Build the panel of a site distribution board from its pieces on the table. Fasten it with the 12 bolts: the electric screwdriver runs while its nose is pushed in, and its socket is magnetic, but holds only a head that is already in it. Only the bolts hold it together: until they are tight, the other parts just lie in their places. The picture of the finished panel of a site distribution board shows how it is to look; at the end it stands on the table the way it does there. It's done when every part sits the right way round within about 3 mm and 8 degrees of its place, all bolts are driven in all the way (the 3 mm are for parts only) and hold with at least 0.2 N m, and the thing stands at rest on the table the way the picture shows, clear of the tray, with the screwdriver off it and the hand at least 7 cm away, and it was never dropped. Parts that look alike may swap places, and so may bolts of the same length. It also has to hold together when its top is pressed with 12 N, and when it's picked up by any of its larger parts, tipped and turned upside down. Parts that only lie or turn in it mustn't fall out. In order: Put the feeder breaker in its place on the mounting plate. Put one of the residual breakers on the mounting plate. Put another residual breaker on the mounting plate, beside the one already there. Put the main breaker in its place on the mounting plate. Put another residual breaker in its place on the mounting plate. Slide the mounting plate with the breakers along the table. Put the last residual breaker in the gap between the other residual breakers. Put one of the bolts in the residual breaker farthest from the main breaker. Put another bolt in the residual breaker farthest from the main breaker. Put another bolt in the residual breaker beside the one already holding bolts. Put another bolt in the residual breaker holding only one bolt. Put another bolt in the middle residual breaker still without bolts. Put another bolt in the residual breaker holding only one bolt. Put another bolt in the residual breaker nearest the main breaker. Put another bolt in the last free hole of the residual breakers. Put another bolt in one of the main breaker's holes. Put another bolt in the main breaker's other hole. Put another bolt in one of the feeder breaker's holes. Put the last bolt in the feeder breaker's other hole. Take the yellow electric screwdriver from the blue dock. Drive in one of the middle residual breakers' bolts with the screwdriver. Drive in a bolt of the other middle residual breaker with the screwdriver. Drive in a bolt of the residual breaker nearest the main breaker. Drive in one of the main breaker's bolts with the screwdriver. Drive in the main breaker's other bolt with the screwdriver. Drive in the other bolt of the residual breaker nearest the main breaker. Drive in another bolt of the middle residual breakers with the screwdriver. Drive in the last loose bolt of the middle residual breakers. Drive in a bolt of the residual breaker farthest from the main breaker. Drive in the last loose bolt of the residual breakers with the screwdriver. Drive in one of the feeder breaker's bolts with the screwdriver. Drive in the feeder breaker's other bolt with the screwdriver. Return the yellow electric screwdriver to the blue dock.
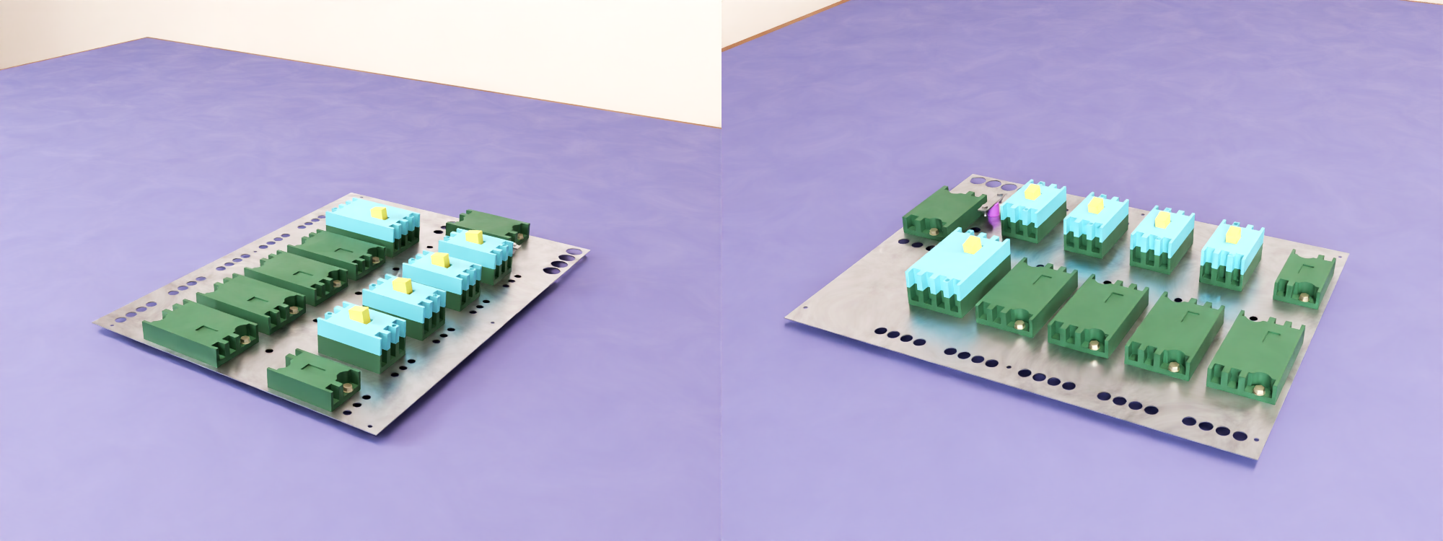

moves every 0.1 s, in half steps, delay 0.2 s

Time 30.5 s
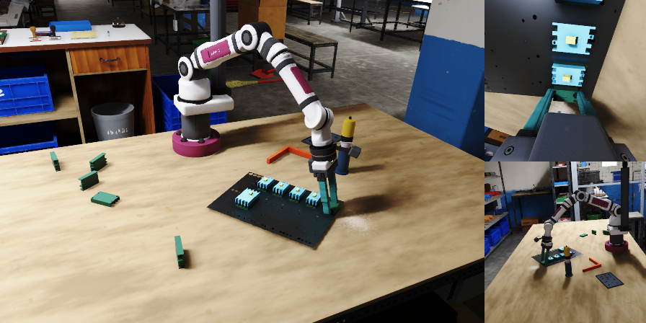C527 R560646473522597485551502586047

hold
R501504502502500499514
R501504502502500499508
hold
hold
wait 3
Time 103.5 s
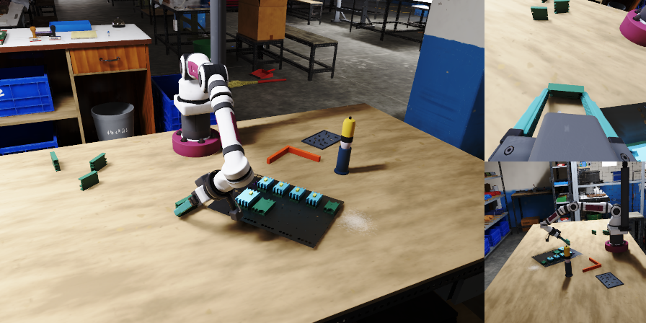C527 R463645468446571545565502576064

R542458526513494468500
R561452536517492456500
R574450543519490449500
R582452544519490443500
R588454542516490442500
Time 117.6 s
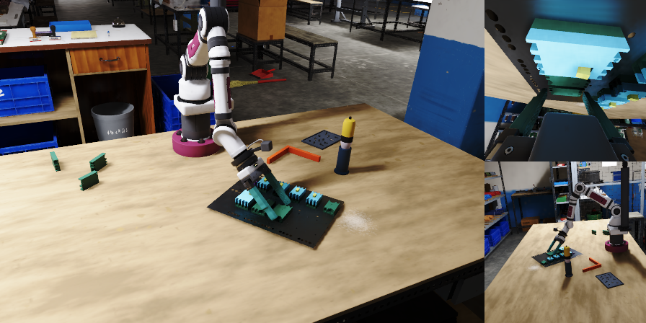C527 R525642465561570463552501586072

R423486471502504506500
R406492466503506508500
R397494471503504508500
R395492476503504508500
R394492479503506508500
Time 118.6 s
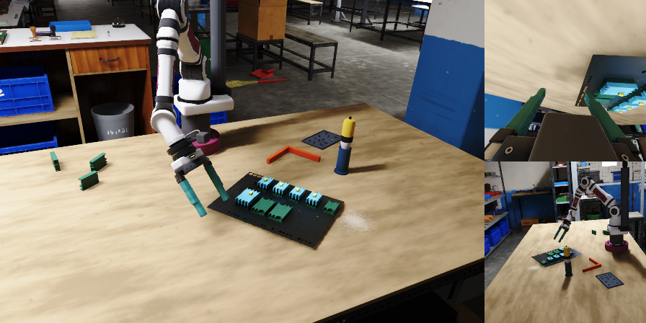C527 R474635454551577462558502582080

R394494511503504503500
R393494515503504503500
R395492521503504501500
R397492526502506499500
R400494534
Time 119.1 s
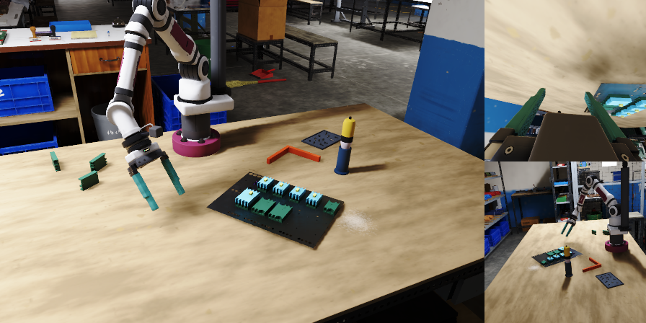C527 R448633457549579462560501580080

R401494538500504500500
R402494542499504498500
R403494545501504497500
R405492551501504497500
R410492558499504496500
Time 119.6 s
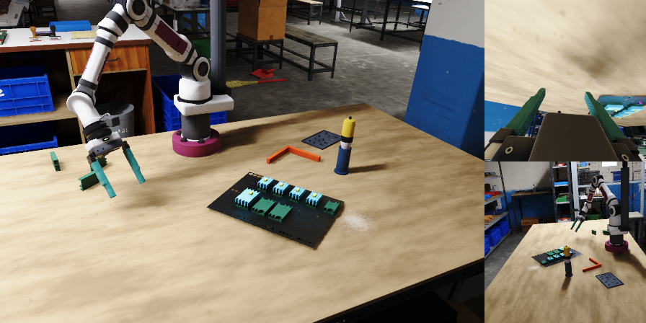C527 R421630467549578460564500577080

R414492563497506497500
R417494566497506497500
R421494571494504496500
R427494571494504496500
R436494568494506496500
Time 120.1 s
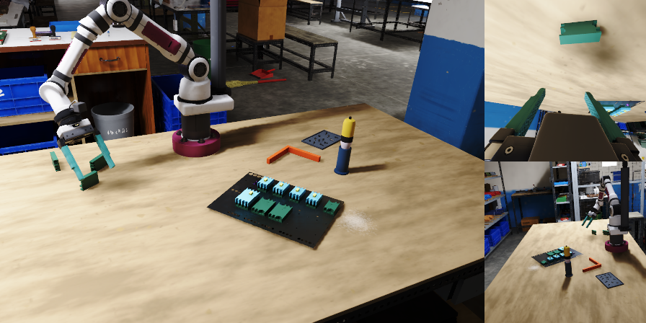C527 R397628484550575456567499574080

R448494560495504497500
R467498539497502499500
R482498521499502498500
R492500509
R499500503
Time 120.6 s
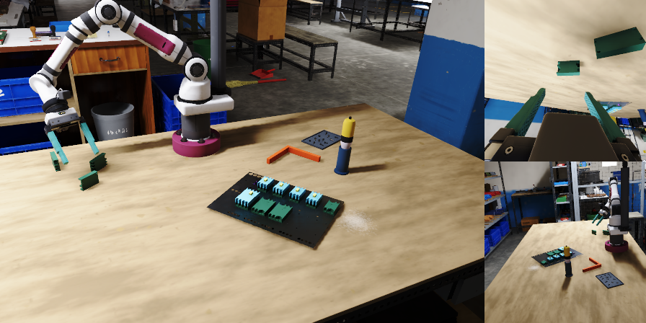C527 R383627498550571450570500571080

hold
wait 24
R500500500500500500492
R500506500500496500500
R500514500500492500500
R500530500500484500500
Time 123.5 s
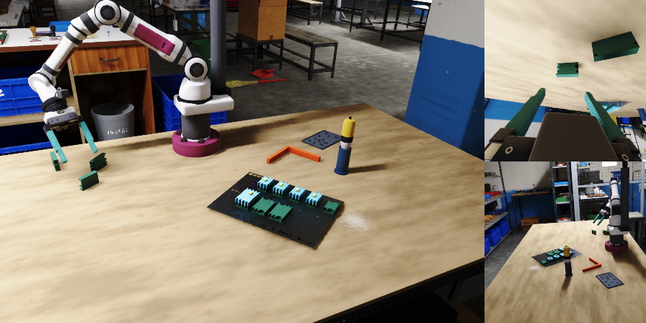C527 R383627499551571451569500572075

R501546497501476502500
R505552496500474500500
R507550496498478501500
R507544496498488501500
R507536496
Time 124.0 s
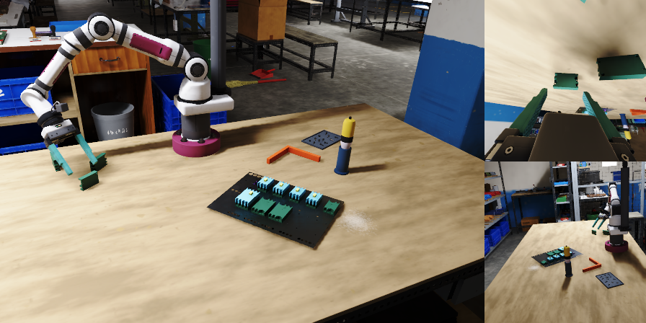C527 R384638498560570462554500584072

R509528495501500502500
R509522495
R505514496
R502508499500500500500
R502504499
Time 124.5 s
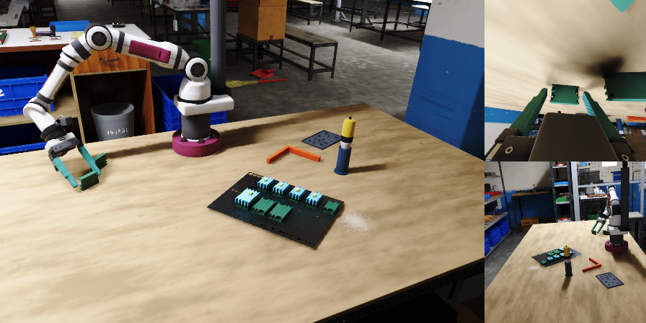C527 R386646497560571463552500585072

hold
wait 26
R500500500500500500460
R500500500500500500460
R500500500500500500460
R500500500500500500460
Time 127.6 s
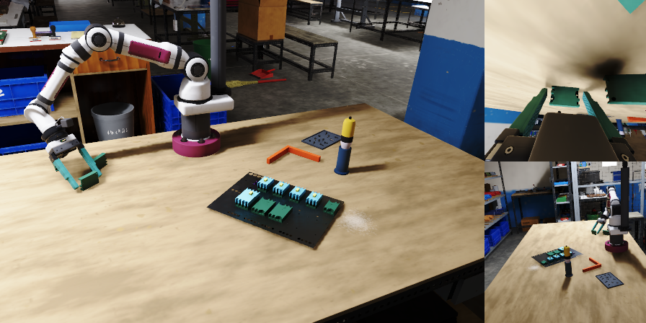C527 R386646497560571463552500585072

R500500500500500500460
R500500500500500500490
R500500500500500500490
R500500500500500500490
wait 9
R500498500
R500494500
R508488497505498503500
R523480492513496506500
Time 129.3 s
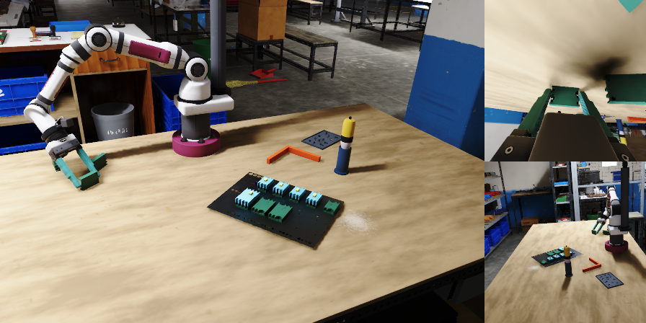C527 R386646497560571463552500585057

R542474486525494511500
R562472477536490519500
R578474469545488527500
R588478466547488533500
R592484465544488538500
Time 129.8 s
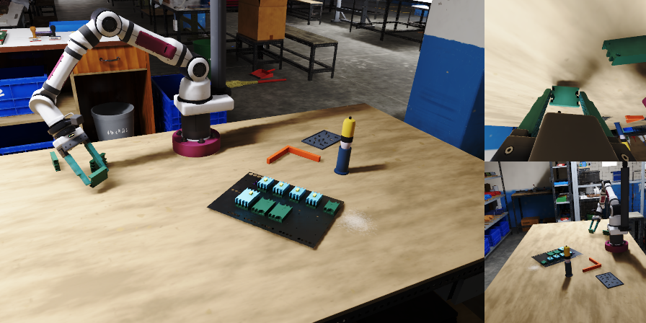C527 R399640492549586487548485587057

R595488464541488541500
R595492464536488545500
R595496464532488550500
R596500465526488552500
R597502467520488554500
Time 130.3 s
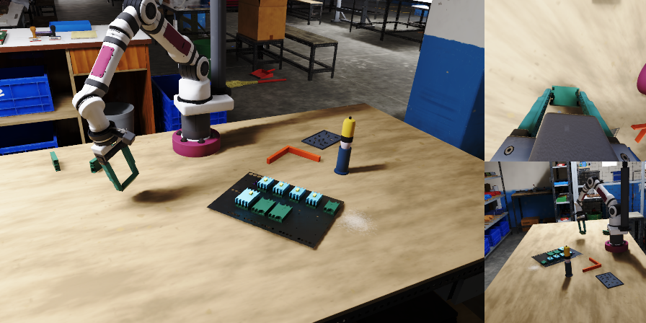C527 R428637481504596528548474584057

R596506465515488556500
R593512464509488558500
R588518466504488556500
R579522471498488549500
R564526476494490540500
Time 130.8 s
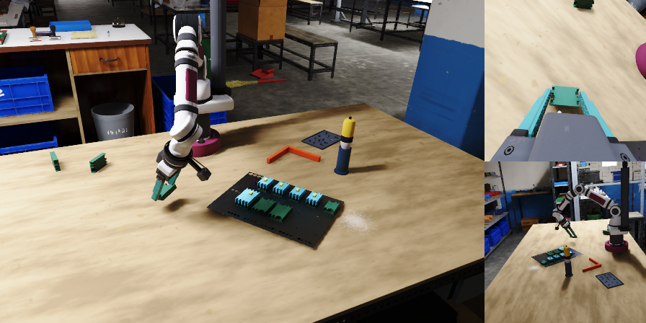C527 R451639473455582536549489587057

R543532483496494527500
R522534490498496513500
R507528496
R500518500500500500500
R498510501
